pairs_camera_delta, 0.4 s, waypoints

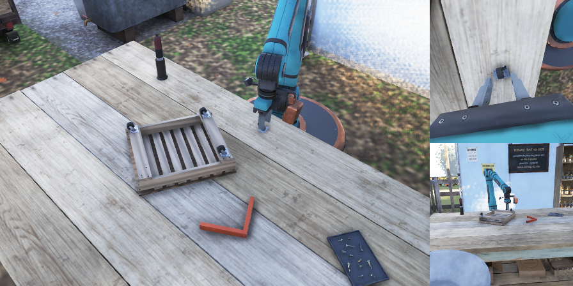R 177 -74 1334, 1 74 68, 52 -59 62, 40. Base. Camera 889, -1 -73 -68

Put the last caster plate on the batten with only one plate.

position x=+0 y=+10 z=+10 rotation rx=+0.3 ry=-0.2 rz=-0.7 grip=-6 | base forward=+0 left=+0 turn_left=+0.0
